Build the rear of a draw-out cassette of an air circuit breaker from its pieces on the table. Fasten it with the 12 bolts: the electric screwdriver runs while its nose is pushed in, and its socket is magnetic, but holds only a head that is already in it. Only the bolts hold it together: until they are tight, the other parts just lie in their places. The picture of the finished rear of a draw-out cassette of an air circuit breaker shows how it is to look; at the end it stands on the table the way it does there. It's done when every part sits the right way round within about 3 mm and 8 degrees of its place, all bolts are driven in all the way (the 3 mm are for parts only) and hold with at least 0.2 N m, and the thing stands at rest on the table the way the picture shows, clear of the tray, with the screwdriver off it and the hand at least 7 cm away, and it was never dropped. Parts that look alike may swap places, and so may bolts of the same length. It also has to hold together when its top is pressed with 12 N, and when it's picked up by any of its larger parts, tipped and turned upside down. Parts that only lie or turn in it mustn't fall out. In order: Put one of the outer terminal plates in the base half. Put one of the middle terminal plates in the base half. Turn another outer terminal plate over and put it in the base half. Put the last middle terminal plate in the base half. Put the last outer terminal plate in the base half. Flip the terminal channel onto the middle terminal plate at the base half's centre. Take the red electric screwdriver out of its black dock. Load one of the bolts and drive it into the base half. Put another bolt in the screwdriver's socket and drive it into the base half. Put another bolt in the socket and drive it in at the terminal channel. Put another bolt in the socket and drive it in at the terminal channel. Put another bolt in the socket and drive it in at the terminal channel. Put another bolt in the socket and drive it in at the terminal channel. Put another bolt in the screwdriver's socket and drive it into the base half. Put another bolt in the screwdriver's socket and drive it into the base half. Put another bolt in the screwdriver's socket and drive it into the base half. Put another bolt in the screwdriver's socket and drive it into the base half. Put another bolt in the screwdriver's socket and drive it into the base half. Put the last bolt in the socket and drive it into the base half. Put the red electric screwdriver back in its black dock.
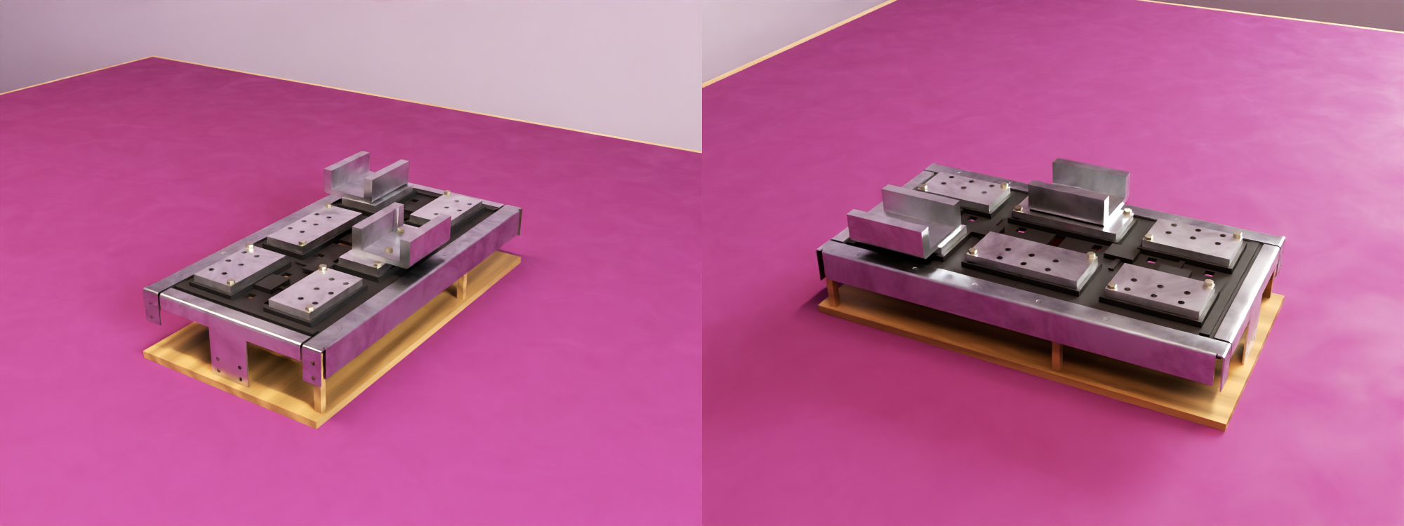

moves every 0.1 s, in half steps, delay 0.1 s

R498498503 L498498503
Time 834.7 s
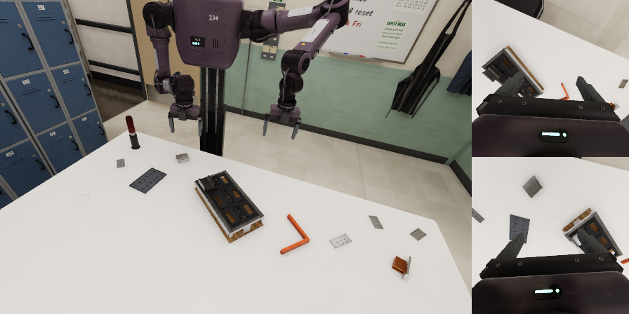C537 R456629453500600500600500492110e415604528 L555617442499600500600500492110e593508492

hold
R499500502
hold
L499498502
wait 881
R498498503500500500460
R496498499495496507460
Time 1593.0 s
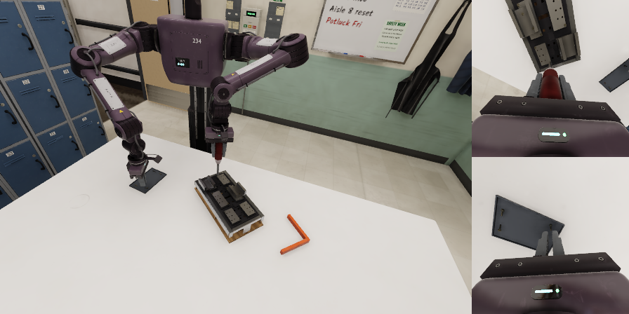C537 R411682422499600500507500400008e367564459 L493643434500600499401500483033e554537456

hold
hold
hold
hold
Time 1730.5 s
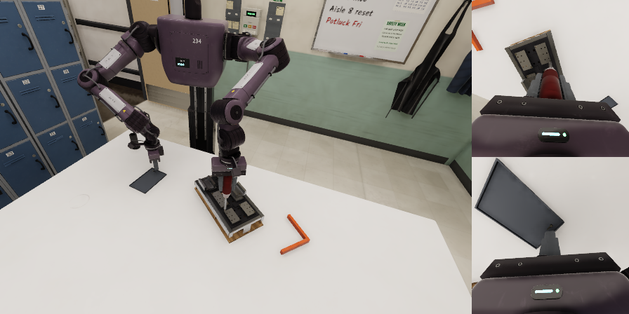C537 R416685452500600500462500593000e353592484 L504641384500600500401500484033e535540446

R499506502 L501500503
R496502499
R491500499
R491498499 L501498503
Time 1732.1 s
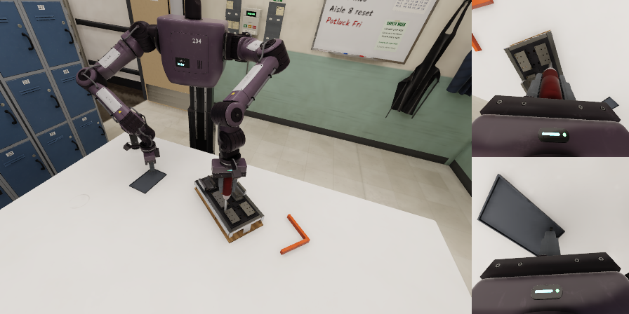C537 R412686451500600500464500593000e351591485 L505643384500600499401500483033e535541446

R500488500500530500500
R498490499500532500500
R498490499500532500500 L501496503
R498490499500526500500
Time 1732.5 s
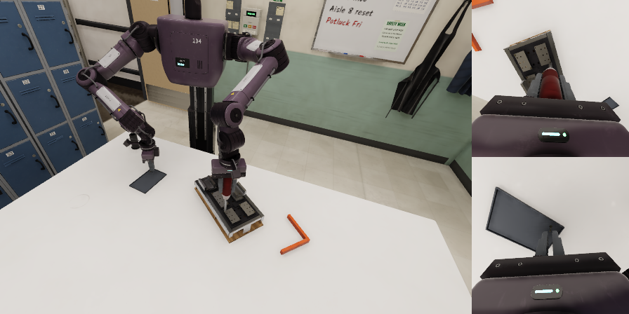C537 R412684450500600500484500599008e350591486 L504643384500600499401500483033e535541446

R500494500500516500500
R502496501500508500500
hold
hold
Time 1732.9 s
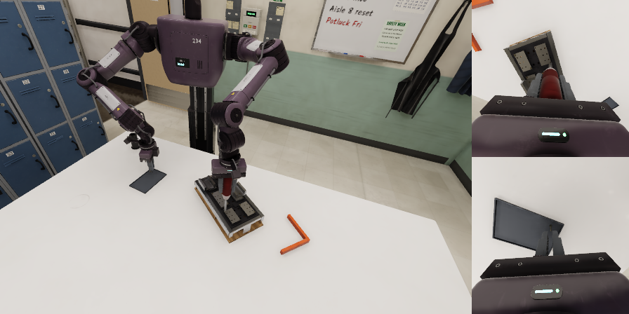C537 R411682450500600500497500600008e350591486 L505643384500600499401500484033e535541446

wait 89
R499500502
R501506503500504500500
R499510504500506500500 L499498504
R501510503500508500500e505498496
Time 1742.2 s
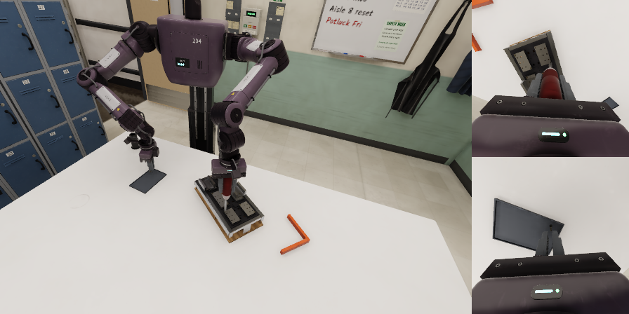C537 R412683450500600500499500600008e351592486 L505643384500600499401500484033e535541446

R501510503500508500500 L501498503
R501508503 L501500503
R499510504500502500500
R501510503497504501500 L499498502
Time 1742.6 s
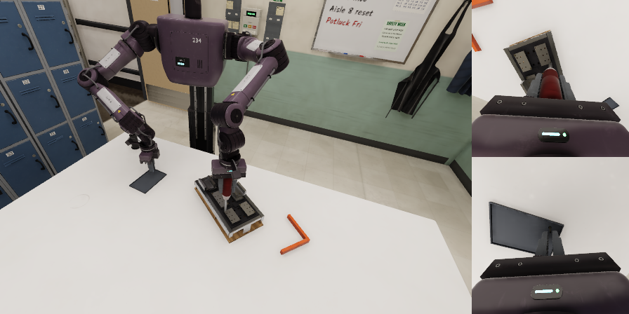C537 R412685450500600501503499600008e351592486 L505644384500600499401500483033e535542446

R501508503 L501498503
R501508503500500500500
R502506501 L501498506
R502504501500500500492
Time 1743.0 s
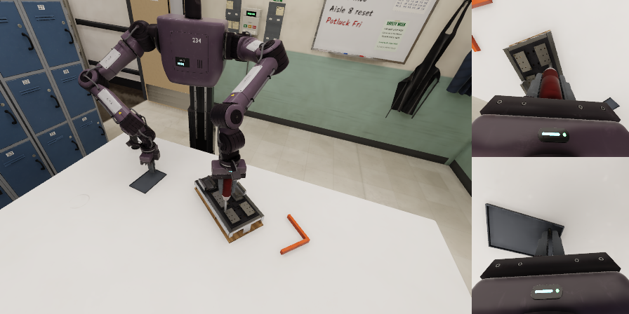C537 R412688450499600500505500600008e352593487 L505644384500600499401500484033e535542446

L499498504
R499500502 L498498503
L498500503
L501504506
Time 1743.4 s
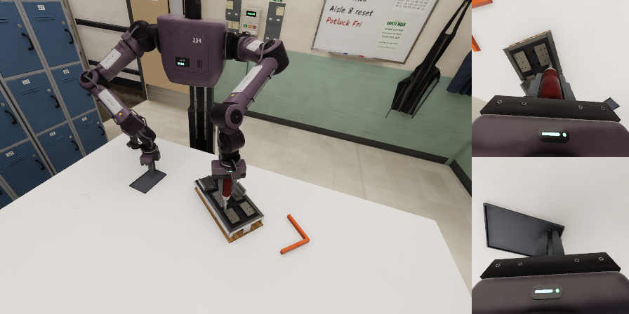C537 R412688450499600500505500600008e352593487 L504644384500600499401500483033e535542446

L501506506
L501510506
hold
L501506506
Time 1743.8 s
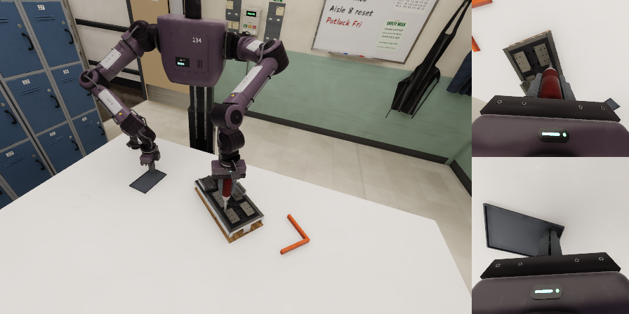C537 R412688450499600500505500600002e352593486 L504645384500600499401500483033e535542446

hold
hold
L501508506
hold
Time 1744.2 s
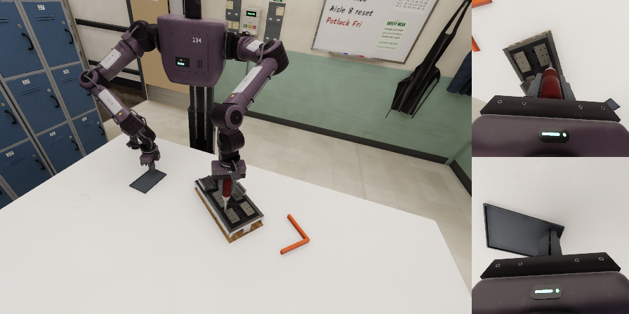C537 R412688450499600500505500600002e352593486 L504645384500600499401500483033e535542446

hold
hold
hold
hold
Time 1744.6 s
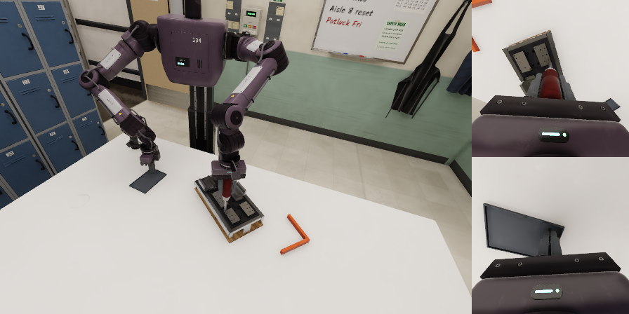C537 R412688450499600500505500600002e352593486 L504645384500600499401500483033e535543446

hold
L501508506
hold
hold
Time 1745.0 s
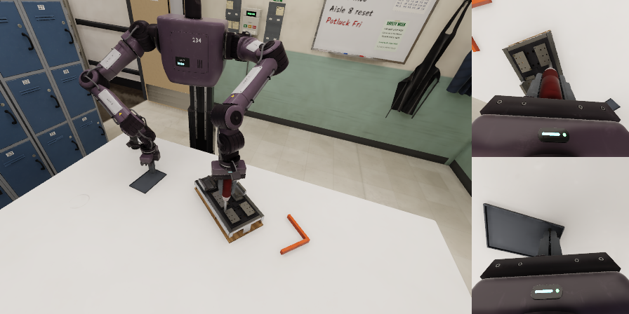C537 R412688450499600500505500600002e352593486 L504645384500600499401500483033e535543446

hold
hold
hold
hold
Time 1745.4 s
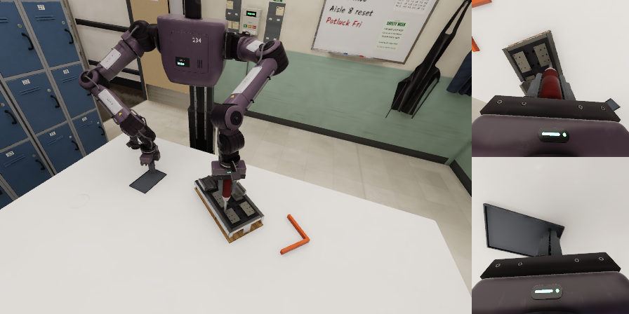C537 R412688450499600500505500600002e352593486 L504645384500600499401500483033e535543446

hold
hold
L501508506
hold
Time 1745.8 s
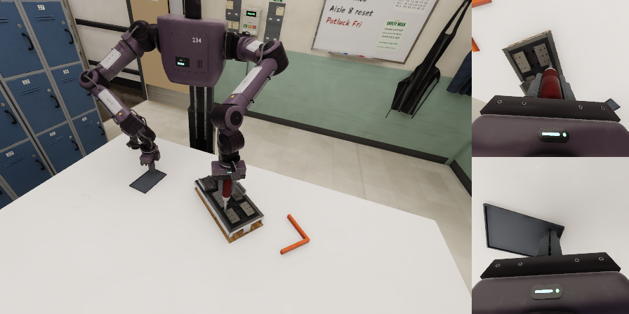C537 R412688450499600500505500600002e352593486 L504645384500600499401500483033e535543446

hold
hold
hold
hold
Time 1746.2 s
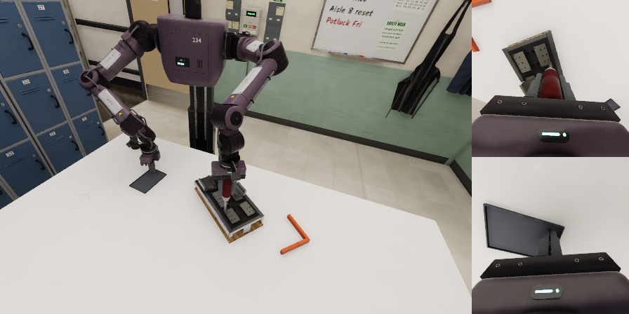C537 R412688450499600500505500600002e352593486 L504646384500600499401500483033e535543446

L500508507
hold
hold
hold
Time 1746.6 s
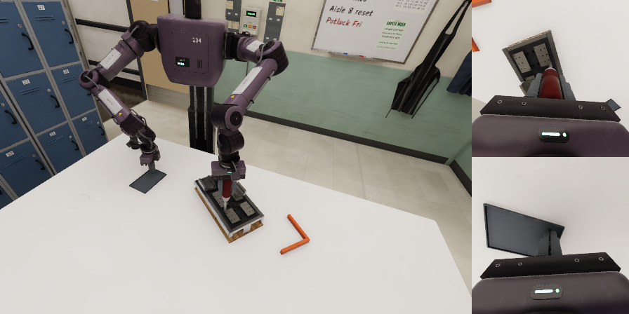C537 R412688450499600500505500600002e352593486 L504646384501600498401500483033e535543446

Le495520497
Re501500498
hold
hold
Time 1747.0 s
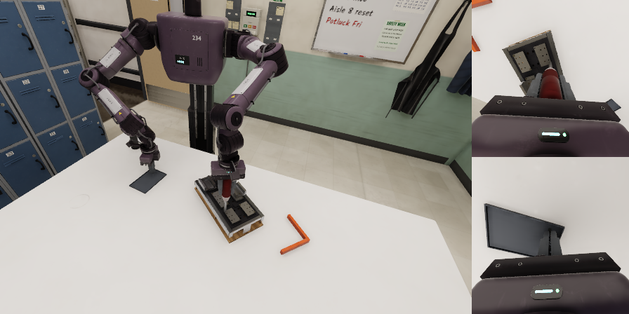C537 R412688450499600500505500600002e352592486 L504646384501600498401501483033e535545446

L501506506
hold
hold
hold
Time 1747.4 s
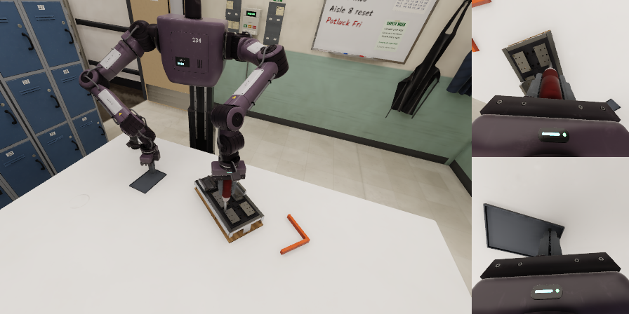C537 R412688450499600500505500600002e352593486 L504646384500600498401500483033e536546446

hold
L501508506
hold
hold
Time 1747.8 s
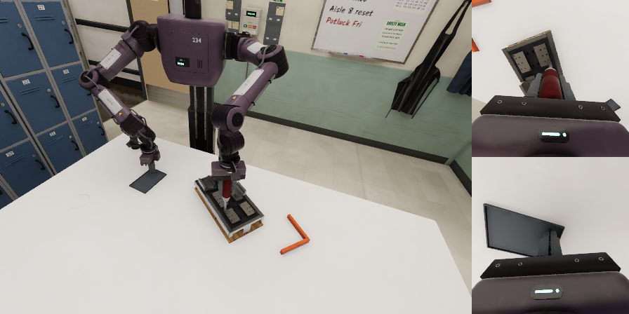C537 R412688450499600500505500600002e352593486 L504646384500600499401500483033e536546446

hold
hold
hold
hold
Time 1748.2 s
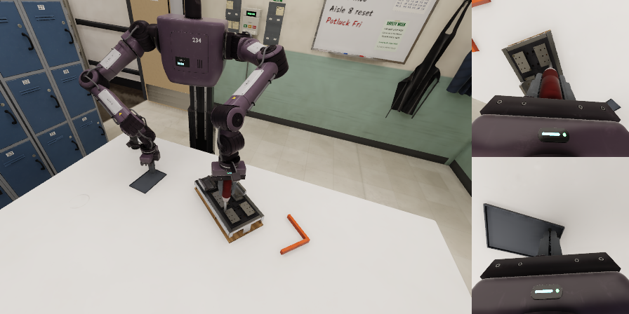C537 R412688450499600500505500600002e352593486 L505646384500600499401500483033e536546446

hold
hold
hold
hold
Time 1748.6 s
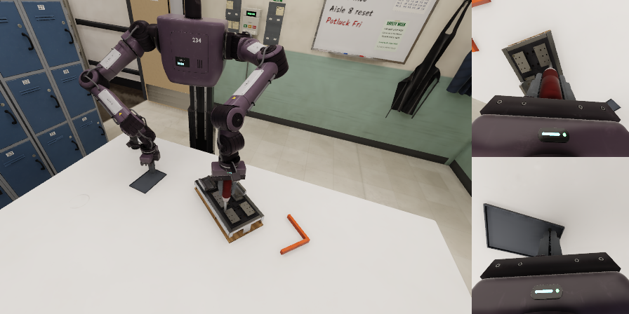C537 R412688450499600500505500600002e352593486 L505646384500600499401500483033e536546446

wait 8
R501494503 L501504506
R499480502 L501496503
R504466498497496498500 L501490503
R512456493494482491500 L501484503
R517460490489468488500 L497474505500502500500
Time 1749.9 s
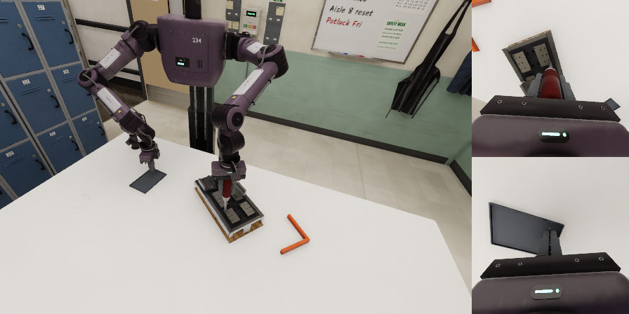C537 R412684450500600499504501600002e351592487 L505646384500600499401500484033e536545446

R527474485482454483500 L489460509500508500500
R534486479476444479500 L478462519500518500500
R534488475471440478500 L464472528500532500500e490474500
R536488476467440480500 L452480538500542500500
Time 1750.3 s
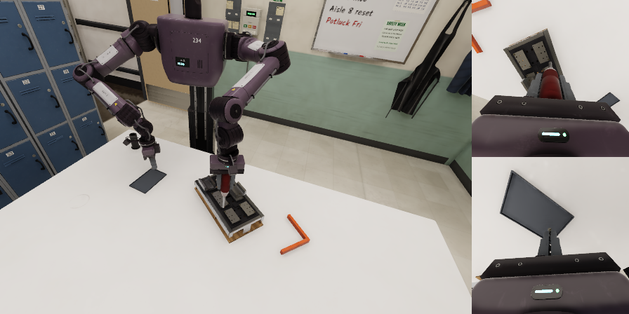C537 R418678446514598489471515595002e345588490 L502639386500600499400500491033e537541447

R535488473464440482500 L443482544500548500500
R537488474460442485500e484484516 L440484546500552500500
R536486476456444487500 L440486546500554500500
R533486477452446489500 L438486545500554500500
